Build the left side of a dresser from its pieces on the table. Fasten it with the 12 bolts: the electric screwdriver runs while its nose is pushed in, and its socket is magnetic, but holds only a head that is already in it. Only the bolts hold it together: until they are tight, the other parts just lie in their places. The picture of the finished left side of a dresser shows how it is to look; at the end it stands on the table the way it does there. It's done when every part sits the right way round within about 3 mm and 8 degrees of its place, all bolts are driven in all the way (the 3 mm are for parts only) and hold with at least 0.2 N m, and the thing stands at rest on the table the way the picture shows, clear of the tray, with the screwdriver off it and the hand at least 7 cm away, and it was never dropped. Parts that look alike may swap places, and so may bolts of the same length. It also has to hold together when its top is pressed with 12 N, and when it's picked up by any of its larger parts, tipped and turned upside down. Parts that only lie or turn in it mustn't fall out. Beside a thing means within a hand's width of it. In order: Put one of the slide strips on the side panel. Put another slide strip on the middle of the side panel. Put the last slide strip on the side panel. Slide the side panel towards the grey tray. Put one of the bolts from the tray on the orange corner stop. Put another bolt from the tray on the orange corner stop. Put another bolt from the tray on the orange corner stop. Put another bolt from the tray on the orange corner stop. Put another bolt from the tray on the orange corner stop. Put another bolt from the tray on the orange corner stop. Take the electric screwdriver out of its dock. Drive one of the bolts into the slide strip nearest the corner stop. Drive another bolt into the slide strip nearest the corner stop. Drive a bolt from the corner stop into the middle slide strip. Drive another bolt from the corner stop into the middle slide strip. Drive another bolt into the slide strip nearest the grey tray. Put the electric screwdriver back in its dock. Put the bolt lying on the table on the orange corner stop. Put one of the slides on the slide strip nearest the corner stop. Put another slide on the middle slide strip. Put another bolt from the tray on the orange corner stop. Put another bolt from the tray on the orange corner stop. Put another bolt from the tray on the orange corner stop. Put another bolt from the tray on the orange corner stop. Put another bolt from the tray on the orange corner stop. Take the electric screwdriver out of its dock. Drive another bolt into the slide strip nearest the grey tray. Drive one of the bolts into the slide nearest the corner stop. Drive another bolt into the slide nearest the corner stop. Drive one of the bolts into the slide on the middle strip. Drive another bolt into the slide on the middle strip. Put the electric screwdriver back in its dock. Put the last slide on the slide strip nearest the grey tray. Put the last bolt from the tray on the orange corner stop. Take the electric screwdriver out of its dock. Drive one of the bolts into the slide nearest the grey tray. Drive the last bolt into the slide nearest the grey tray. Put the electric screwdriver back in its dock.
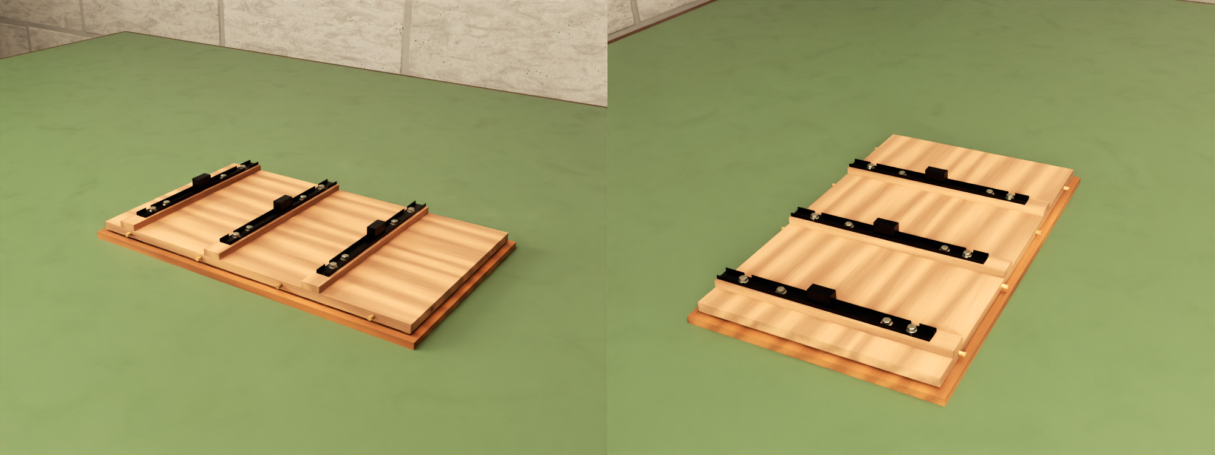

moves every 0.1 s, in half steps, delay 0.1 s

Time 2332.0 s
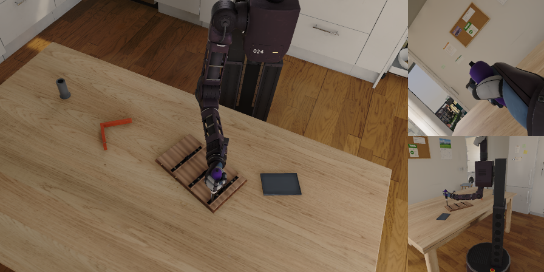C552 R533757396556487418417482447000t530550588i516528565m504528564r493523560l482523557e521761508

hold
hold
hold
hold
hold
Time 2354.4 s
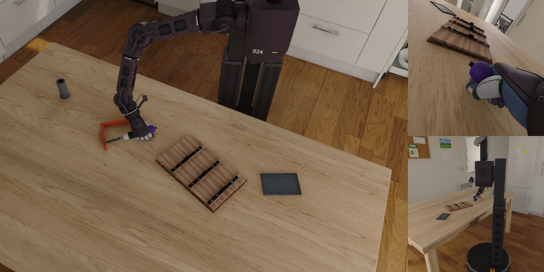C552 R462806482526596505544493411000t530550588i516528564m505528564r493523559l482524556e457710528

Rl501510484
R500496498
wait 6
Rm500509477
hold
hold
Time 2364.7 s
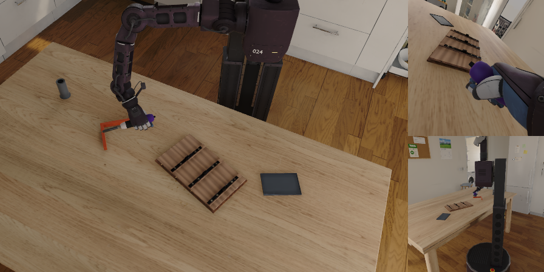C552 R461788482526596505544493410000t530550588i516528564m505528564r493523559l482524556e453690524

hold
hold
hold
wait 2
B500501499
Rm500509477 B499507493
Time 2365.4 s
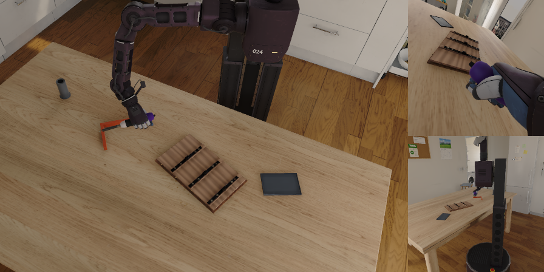C552 R461786482526596505544493411000t530550588i516528564m505528564r493523559l482524556e453688524

B498519481
B497533466
B497545454
B496555444
B496562437
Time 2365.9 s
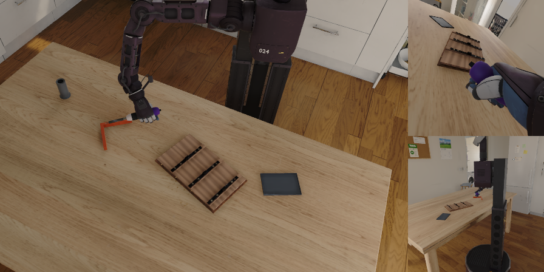C552 R466787490527596504538493408000t530550588i516528564m504528564r493523559l482524556e464688535

B496565433
B497565434
B497561438
R498500498 B497554445
B497544454
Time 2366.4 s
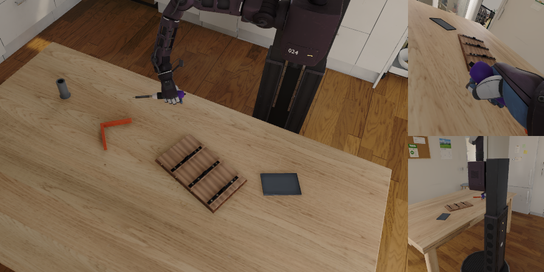C552 R492786517526596497514493401000t530550588i516528564m504528564r493523559l482524556e497688559

B497533467
B498519481
hold
hold
hold
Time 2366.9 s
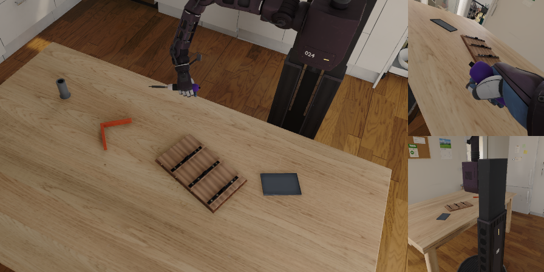C552 R505786526526596494503493400000t530550588i516528564m504528564r493523559l482524556e514689568

hold
hold
hold
hold
hold
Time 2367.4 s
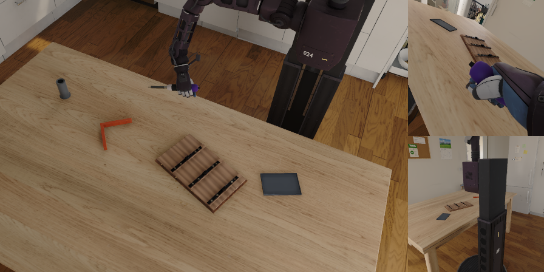C552 R504786526526596494504493400000t530550588i516528564m504528564r493523559l482524556e514688567

hold
hold
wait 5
R502496498
R509494491498502498500l501510483
R516490479496504496500m501509477
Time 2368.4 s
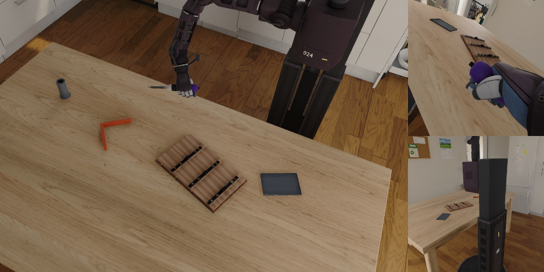C552 R504786526526596494504493400000t530550588i516528564m504528564r493523559l482524556e514688567

R527482460495506492500r498513481
R536476445491508487500l500510484
R547470431489510481500l501510484
R552466422488512479500
R553462414486512477500r499513482
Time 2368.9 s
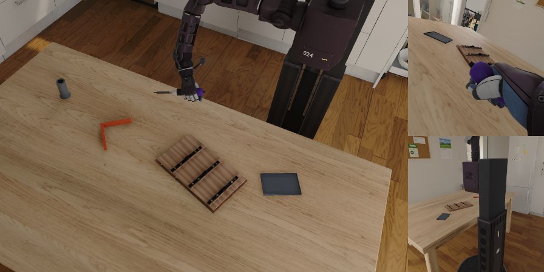C552 R512782514536592486496486401000t530550588i516528564m505528564r492523559l482523556e514688567

R553460412484512477500
R551460412484514475500
R547462411484514475500
R549462411484514475500
R549460411484514475500
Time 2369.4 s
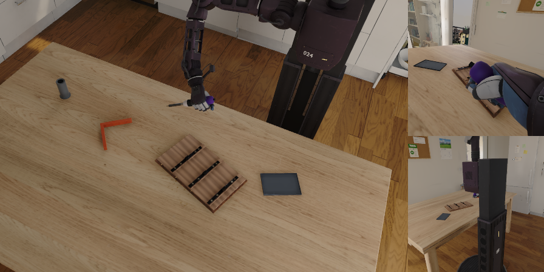C552 R525772492552580470481476405000t530550588i516528564m505528564r493523559l482523556e514693567

R549460413484516473500m500509477
R549460411482516473500
R547462411482516473500
R545464411482516471500
R545464409482518469500
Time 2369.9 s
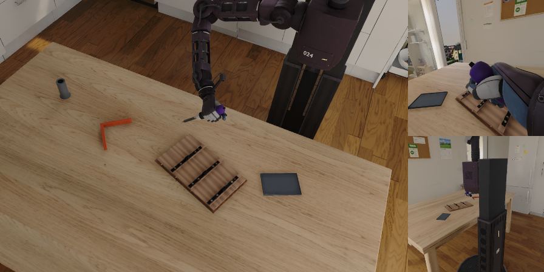C552 R536763470564560452463470412000t530550588i516528564m505527563r493523559l482523556e516707566

R545464407480518468500
R543464407480520468500
R541466405478520466500t498511494
R541470407479522464500m500510479
R541472407479522464500
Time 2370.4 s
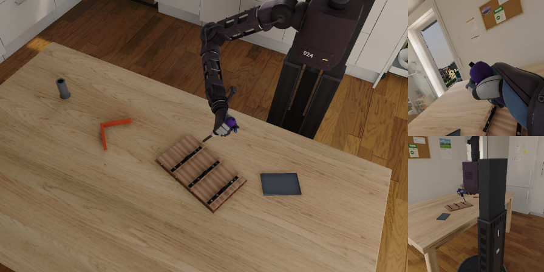C552 R545754449569534436444469423000t530550588i516528564m505526563r493523559l482523556e524729558

R539478413479522464500
R534480418480520466500
R532486428482520469500
R527492436484518471500
R524502450486516475500r499513483
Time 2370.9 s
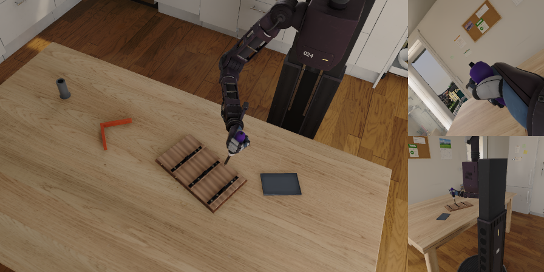C552 R554747427562499421423478440000t530550589i516528564m505526562r493523559l482523556e545752542

R517512463489512483500m500511480
R511520481495508492500
R505522492
R502516500
R502506502502500500500
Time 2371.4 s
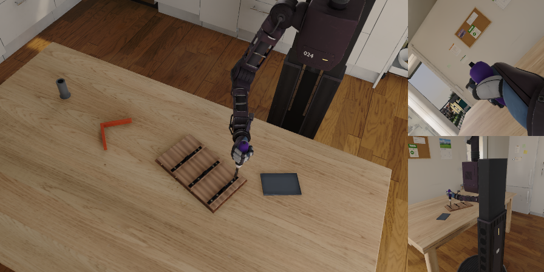C552 R556751420555486418417483447000t530550589i516528564m505526562r493523559l482523556e557758533

Rl501511485
hold
Rm500511481
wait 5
Rt498511493l501510484
hold
hold
hold
hold
Rm500511482
Rl500510484
hold
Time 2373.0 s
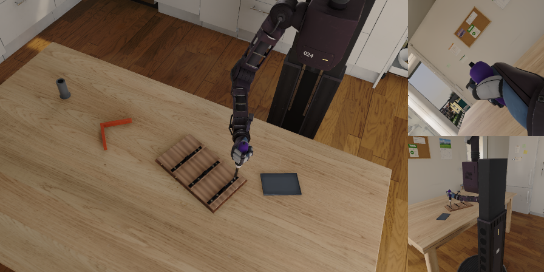C552 R556751420555487418417483447000t530550588i516528564m505527563r493523559l482524556e557758533

R506500500
R508502503
R508502503
hold
Ri502509478
Rt499510494m501511482
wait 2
Rm500511482l501510484
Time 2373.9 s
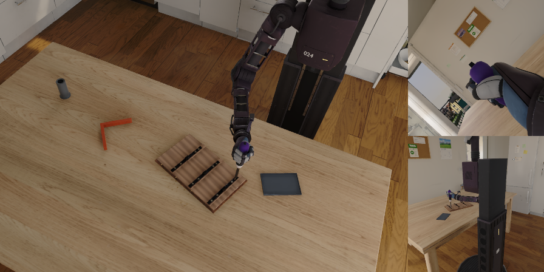C552 R557752421555487418417483447000t530550588i517528564m505527563r493523559l482524556e558759534

Ri501510478
hold
hold
Rr498513484
Ri501510478
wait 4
Rr499513483
R502500500i500510478
R502502500
R502506500
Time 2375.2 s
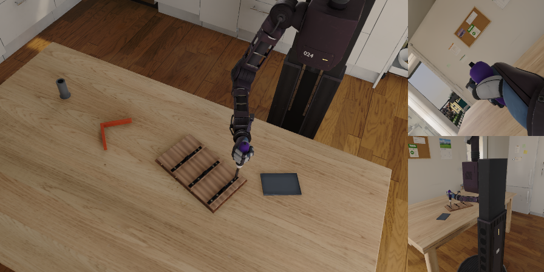C552 R557752421555487418417483447000t530550588i516528564m505527563r493523559l482524556e558759534

R502508500m500511482
R502510500
R502510500
R502510500
R502510500i501509478
